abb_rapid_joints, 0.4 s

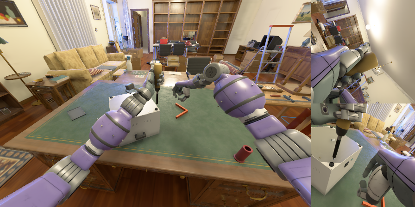R joints 92 20 -41 72 66 -72 -7, 656 -43 248, 0 21 -98, 74 65 14, 2, tips 18 35 106, 18 59 108, 6 43 74, -10 40 66. L joints 63 21 -32 99 1 -9 137, 637 13 403, 30 -88 38, -94 -34 -6, 0, tips 66 -95 79, 21 -32 76, 5 -28 62, -11 -27 53. Torso joints 419. Base. Head 7 36. Camera 178 11 556, 80 11 -59, 13 -99 0
T_ROB_R: MoveAbsJ [91.8,20.3,-40.7,71.5,66.1,-72.1,-6.6], vmax, fine, tool0;
T_ROB_R: g_MoveTo 1.6;
T_ROB_R: Set_thumb [17.7,34.6,105.8];
T_ROB_R: Set_index [18.2,59.3,107.6];
T_ROB_R: Set_middle [6.4,43.0,74.1];
T_ROB_R: Set_ring [-9.9,40.3,66.0];
T_ROB_L: MoveAbsJ [63.2,21.3,-31.8,99.2,1.0,-9.3,136.9], vmax, fine, tool0;
T_ROB_L: g_MoveTo 0.0;
T_ROB_L: Set_thumb [65.7,-95.2,79.1];
T_ROB_L: Set_index [21.2,-31.6,76.2];
T_ROB_L: Set_middle [4.9,-27.5,62.0];
T_ROB_L: Set_ring [-10.9,-27.0,53.2];
Set_torso [418.6];
Set_base [0.0,0.0,0.0];
Set_head [7.5,35.8];

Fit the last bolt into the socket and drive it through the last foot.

T_ROB_R: MoveAbsJ [91.8,20.4,-40.7,71.6,66.1,-72.1,-6.5], vmax, fine, tool0;
T_ROB_R: Set_thumb [17.7,35.4,105.9];
T_ROB_R: Set_index [18.1,59.1,107.5];
T_ROB_R: Set_middle [6.3,43.2,74.3];
T_ROB_R: Set_ring [-9.8,40.4,65.2];
T_ROB_L: MoveAbsJ [61.0,21.0,-31.0,97.9,0.9,-6.7,136.3], vmax, fine, tool0;
T_ROB_L: Set_thumb [64.2,-95.4,80.1];
T_ROB_L: Set_index [21.3,-31.5,72.6];
T_ROB_L: Set_middle [4.8,-29.1,61.2];
T_ROB_L: Set_ring [-11.2,-29.2,50.7];
